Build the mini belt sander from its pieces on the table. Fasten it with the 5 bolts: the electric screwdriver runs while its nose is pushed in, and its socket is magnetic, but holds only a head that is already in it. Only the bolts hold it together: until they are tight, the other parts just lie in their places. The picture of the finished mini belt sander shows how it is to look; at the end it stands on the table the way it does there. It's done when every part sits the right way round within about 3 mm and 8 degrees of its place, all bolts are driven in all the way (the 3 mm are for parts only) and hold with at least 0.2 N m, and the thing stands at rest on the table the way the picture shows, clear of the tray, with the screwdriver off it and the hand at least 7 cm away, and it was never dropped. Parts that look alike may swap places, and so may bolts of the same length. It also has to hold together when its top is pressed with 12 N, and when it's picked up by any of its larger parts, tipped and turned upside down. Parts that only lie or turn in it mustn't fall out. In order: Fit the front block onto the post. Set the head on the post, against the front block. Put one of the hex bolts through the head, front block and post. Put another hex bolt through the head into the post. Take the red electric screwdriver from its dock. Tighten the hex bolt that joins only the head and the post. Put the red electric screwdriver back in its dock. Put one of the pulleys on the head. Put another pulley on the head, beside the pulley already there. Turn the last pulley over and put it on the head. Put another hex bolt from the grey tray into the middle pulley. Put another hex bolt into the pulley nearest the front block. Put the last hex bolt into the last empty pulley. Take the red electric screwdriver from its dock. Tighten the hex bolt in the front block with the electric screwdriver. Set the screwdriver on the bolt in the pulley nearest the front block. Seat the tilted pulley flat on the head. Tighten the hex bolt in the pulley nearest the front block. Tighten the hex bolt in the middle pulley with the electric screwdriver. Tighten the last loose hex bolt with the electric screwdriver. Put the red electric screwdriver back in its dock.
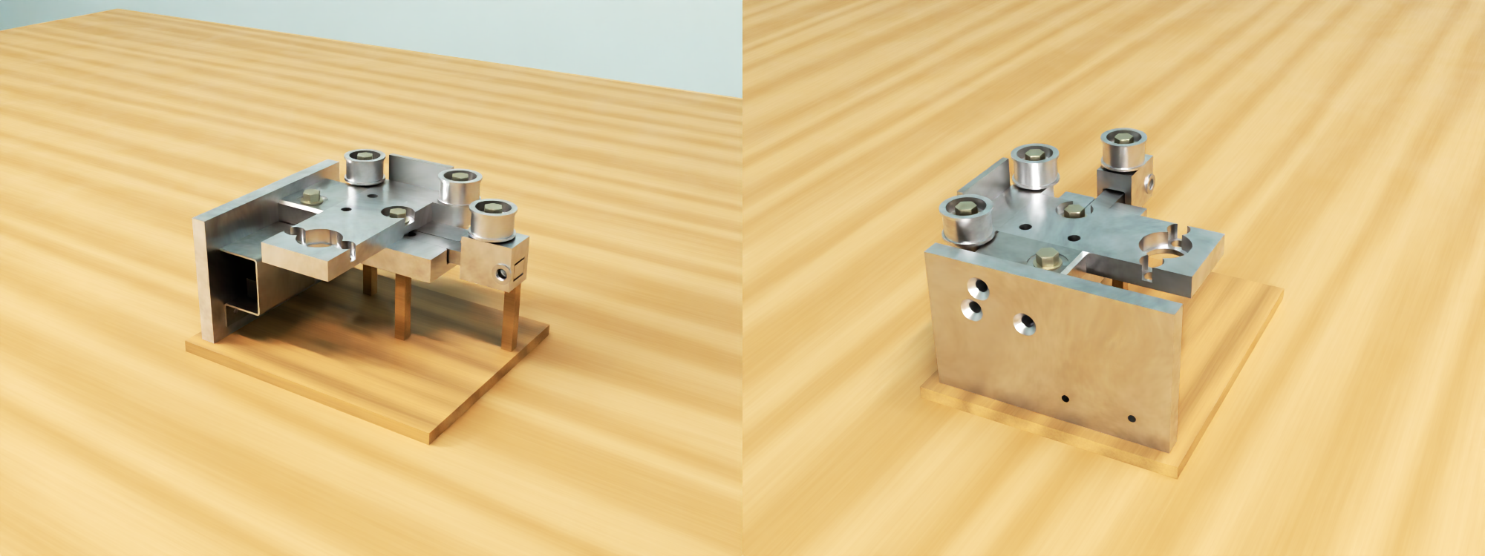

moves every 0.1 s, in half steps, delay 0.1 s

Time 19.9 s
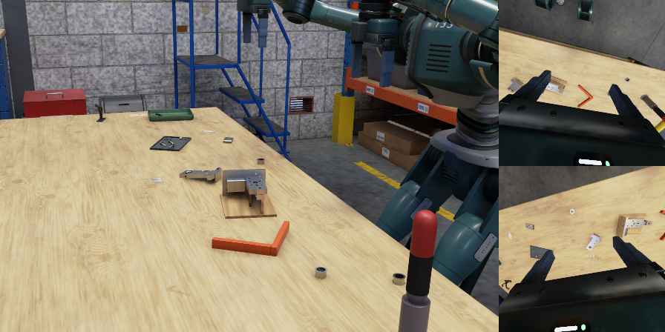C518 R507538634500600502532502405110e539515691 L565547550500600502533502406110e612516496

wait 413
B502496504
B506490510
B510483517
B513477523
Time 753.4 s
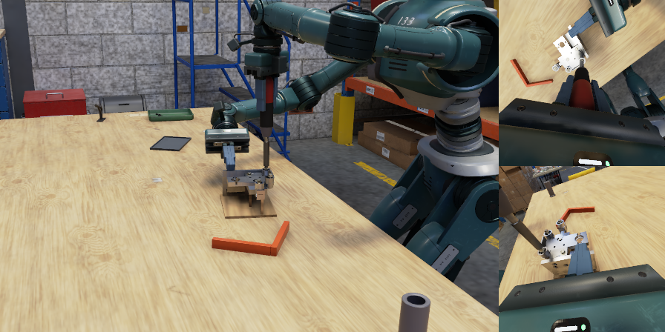C518 R492603574514536408401501486000e544577671 L512569573498600500562501579031e546521507

L500512497
hold
L503506500502500496500
L503504500
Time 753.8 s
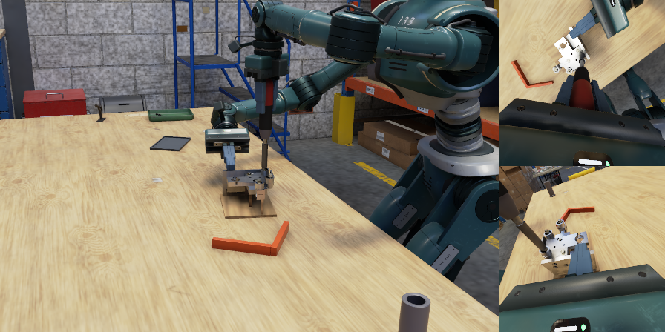C518 R492603574514536408401501486000e544577671 L512569572497600500562502579031e547521506

L504502502
hold
hold
L501506502
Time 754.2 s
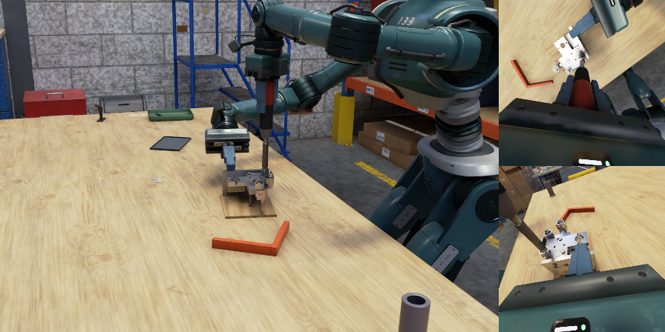C518 R492603574514536408401501486000e544577671 L512569572498600500562502579031e547521506

hold
hold
hold
hold
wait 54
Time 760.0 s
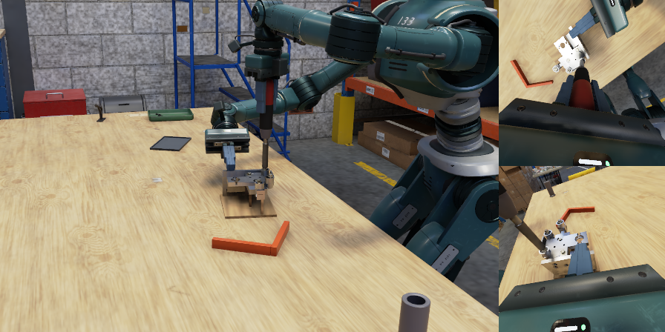C518 R492603574514536408401501486000e544577671 L512569572498600500562502579031e547521506

hold
hold
hold
hold
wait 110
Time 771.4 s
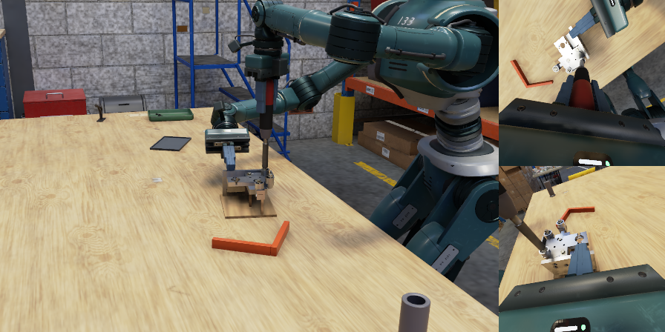C518 R492603574514536408401501485000e544577671 L512569572498600500562502579031e547521506

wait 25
L500504500
L496502498501500494500
L490502497504500492500
L485502493505500489500
L482502493505500486500
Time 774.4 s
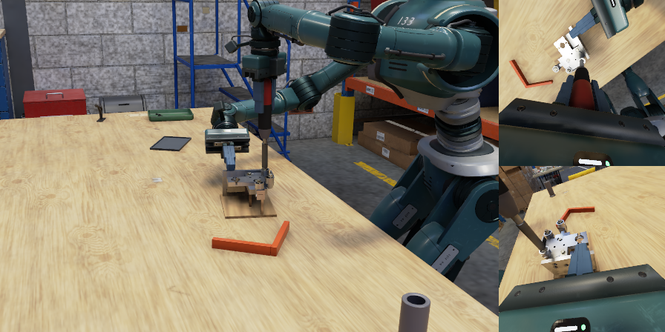C518 R492603574514536408401501485000e544577671 L511569572501600501562499579031e546521506

L480502493505500484500
L480502493505500484500
L480504493507500485500
L484506495505500486500
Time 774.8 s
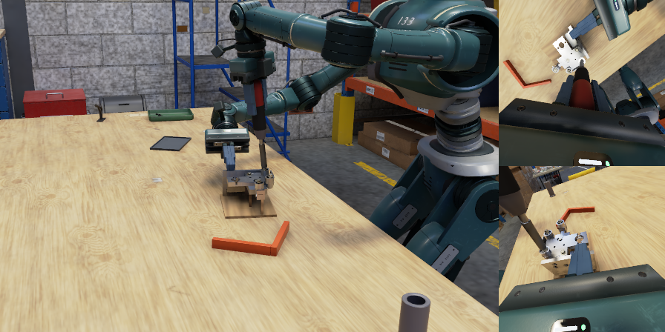C518 R492603574514536408401501485000e544577671 L507569570512599505561489578031e545523508

L489506495503500490500
L494508499501500494500
L499510498
L500512500
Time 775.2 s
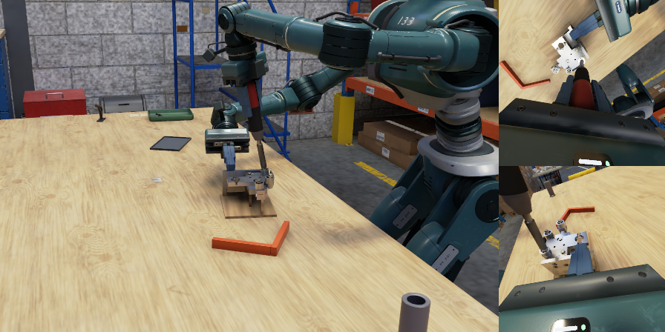C518 R492603574514536408401501486000e544577671 L504570570518598507560483578031e544524510

L502512499
L502508499
L502504499
L499500498500500500500
